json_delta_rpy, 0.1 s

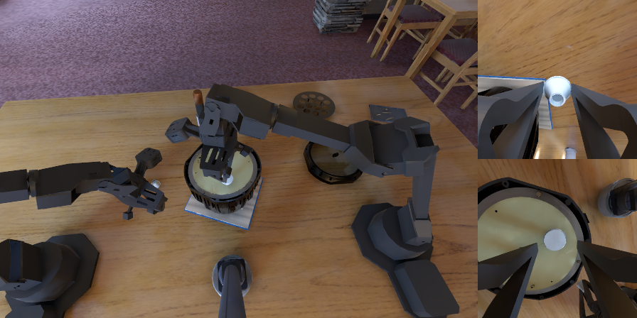R 203 -4 210, -8 -2 -100, -95 31 7, 45. L 189 191 90, 10 -23 -97, 48 86 -16, 31. Head -6 54. Camera -87 -8 659, 59 -6 -81, -10 -99 0

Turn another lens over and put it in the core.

{"right": {"position": {"x": 8.4, "y": -1.3, "z": 6.3}, "rotation": {"roll": 1.0, "pitch": 4.6, "yaw": -1.9}, "grip": 0.73}, "left": {"position": {"x": 6.4, "y": -2.9, "z": 21.2}, "rotation": {"roll": -4.7, "pitch": -3.6, "yaw": -1.3}, "grip": 0.45}}
